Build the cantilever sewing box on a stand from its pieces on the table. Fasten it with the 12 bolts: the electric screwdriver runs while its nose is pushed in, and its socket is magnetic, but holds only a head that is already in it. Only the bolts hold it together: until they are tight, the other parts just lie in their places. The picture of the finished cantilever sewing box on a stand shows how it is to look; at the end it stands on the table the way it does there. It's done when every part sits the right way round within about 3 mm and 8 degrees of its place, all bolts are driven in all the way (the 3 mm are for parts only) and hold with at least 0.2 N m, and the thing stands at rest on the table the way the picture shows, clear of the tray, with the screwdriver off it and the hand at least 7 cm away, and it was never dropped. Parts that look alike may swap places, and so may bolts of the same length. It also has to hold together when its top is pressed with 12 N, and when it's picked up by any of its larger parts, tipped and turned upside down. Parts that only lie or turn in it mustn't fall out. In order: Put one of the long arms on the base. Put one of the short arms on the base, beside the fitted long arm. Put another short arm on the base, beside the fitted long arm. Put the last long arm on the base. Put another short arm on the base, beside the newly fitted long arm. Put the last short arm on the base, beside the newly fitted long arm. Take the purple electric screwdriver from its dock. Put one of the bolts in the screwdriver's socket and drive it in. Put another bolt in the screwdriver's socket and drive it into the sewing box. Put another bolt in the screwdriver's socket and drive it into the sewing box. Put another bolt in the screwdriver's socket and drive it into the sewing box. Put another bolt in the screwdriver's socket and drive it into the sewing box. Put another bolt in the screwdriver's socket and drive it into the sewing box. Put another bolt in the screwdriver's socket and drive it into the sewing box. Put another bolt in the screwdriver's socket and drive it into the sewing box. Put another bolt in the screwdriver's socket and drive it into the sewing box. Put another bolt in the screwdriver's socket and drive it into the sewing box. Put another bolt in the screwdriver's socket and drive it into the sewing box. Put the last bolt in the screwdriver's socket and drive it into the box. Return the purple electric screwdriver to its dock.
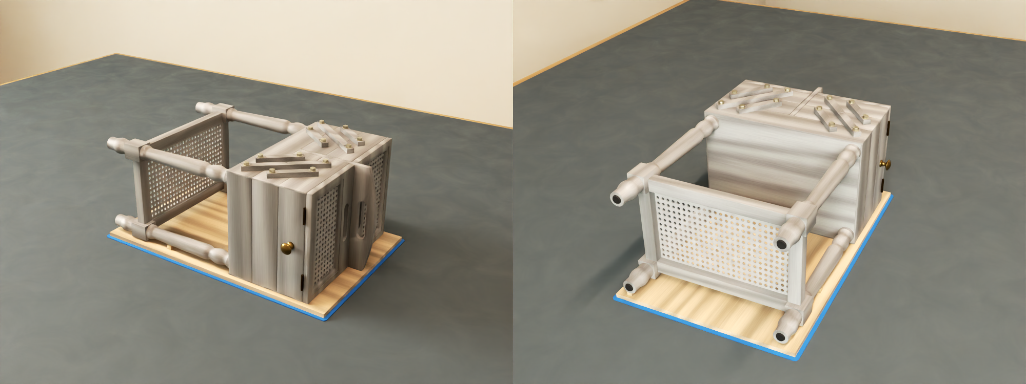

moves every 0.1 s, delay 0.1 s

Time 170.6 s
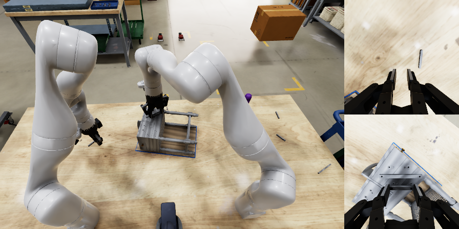C551 R479666388500600500585500553052e514556323 L405692364500600500424500565024e444550336

R501504502
R500504502500500499500
R500504501
R500503501
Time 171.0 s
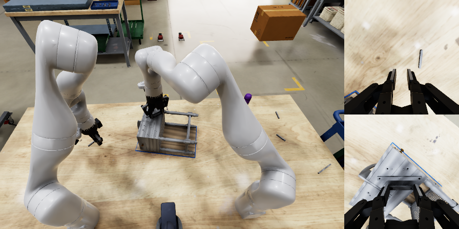C551 R480668389501600500585499553052e513557324 L405692364500600500424500565024e444550336

R500503500
R500504500
R500504500
hold
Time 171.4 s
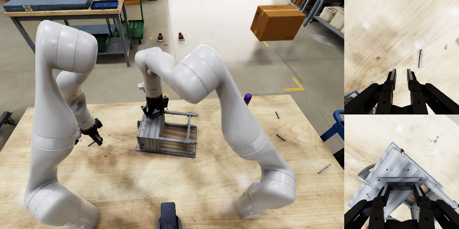C551 R480669389501600500584499554052e513558325 L405692364500600500424500565024e444550336

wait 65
R500503501500500500515
R500503501500500500509 L498501501
L495503502
R500500500 L490505505
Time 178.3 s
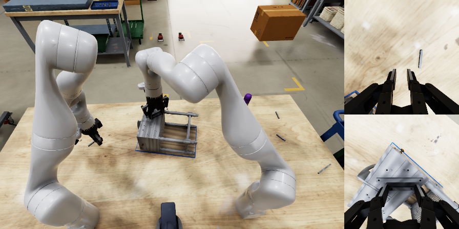C551 R480670389501600500585500553068e513558325 L405692364500600500424500565024e443550336

L486506506
L481507507500499500500
L479508507500499500491
R500497500 L481509507
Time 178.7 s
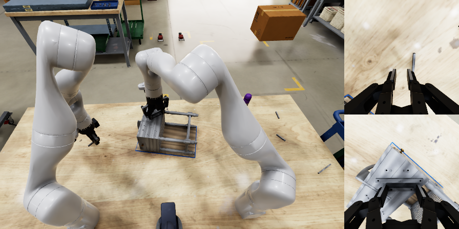C551 R480670389501600500585500553061e513558325 L400695366500600500423500564024e440552342

R500493500 L486509505
R500486500 L492509503
R501481500 L496509501
R501479500 L499507500
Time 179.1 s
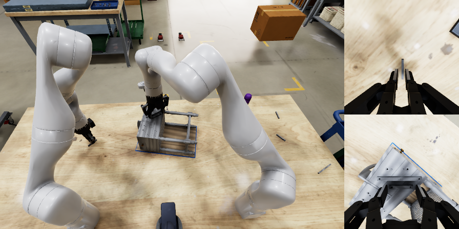C551 R480667389501600500585500553061e513557324 L393699368500600500423500564015e435556348

R500482500 L499505500
R500487500
R499491500 L499502500
R500496500
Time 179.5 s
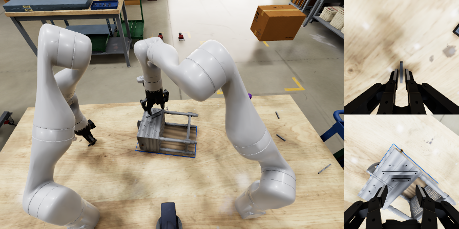C551 R480659389500600500584500553061e516555323 L393701368500600500423500564015e434557350

L500500500
hold
L501500500500500500485
hold
hold
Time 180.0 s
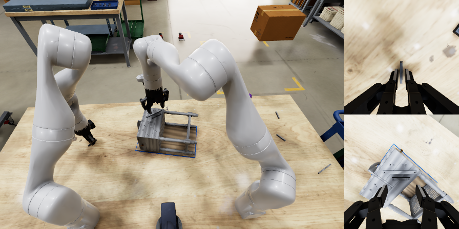C551 R480658389501600500585500553061e516554323 L393701369500600500423500564015e433557350

hold
hold
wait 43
R500500500500501500500 L500499500
R499498500499503501500 L500497500
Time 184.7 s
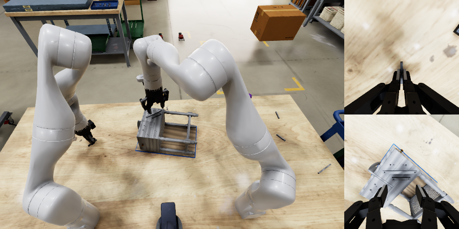C551 R480658389501600500585500553061e516555323 L393701368500600500423500564004e434557350

R497496499498507503507 L500493500
R496493498496513505500e502499502 L503488501501502499500
R494490497494520507500 L506482502501505498500
R492487497491526509500 L513476502502512496500
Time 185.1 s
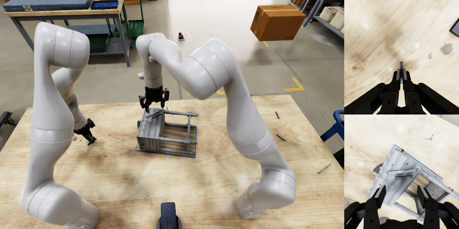C551 R479656388495600496591506540068e517554324 L394698369501600501424500565004e434555347

R490485496489529510500 L520471503504518494500
R488483495487531510500 L528469504507525493500
R487483494486531510500 L535469504509530491500
R487483495484531509500 L538467505511532491500
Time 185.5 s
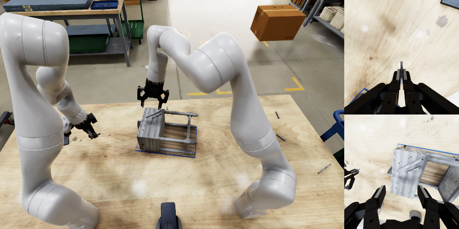C551 R474650386477596486597522496068e521553327 L403685370511599507448499585004e430545334

R488484495482530508500 L539464506513533491500
R489485496482528507500e506501510 L537464506514531493500
R489485496481525507500 L534467505514529493500
R490486496481523506500 L532469504514528494500e480489469
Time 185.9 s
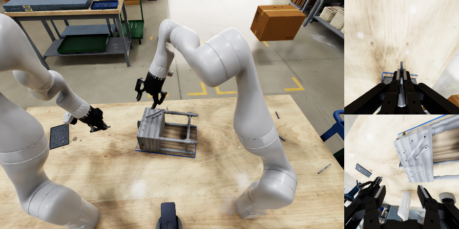C551 R469643384459588476583525450068e524552330 L419671372527595517491485598004e422535317

R491487496481522504500 L529471505515526495500e477491472
R491487496481520504500 L529472504516525495500e480493474
R493489498483517503500 L530474503516524496500e484495477
R494492499486514502500 L531474504517523496500
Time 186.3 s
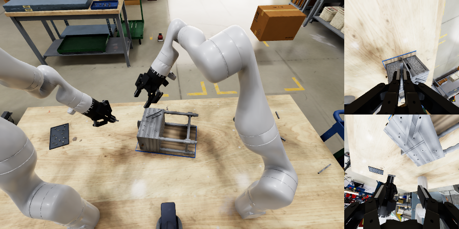C551 R466637383445578469561512422068e527552334 L432659373541588524527463589004e414531304

R495494498489510502500 L530475504517522497500e490497482
R498496500493507502500 L530475504518521497500
R499497500495504501500 L529475505518520498500e493498485
R499498499497502501500 L528475504518518498500
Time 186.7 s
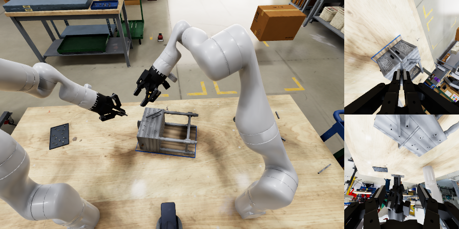C551 R464635382439572466549501413068e528552336 L445648375553579530551442564004e410530296

L526477504517517498500
R500500500 L520483503513513498500
L513490502509508499500
L506495501505504499500
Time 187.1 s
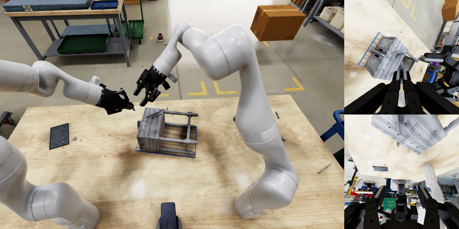C551 R464634382438571466548500412068e528552336 L454640377561572533561430538004e409529292

hold
L500500500
hold
hold
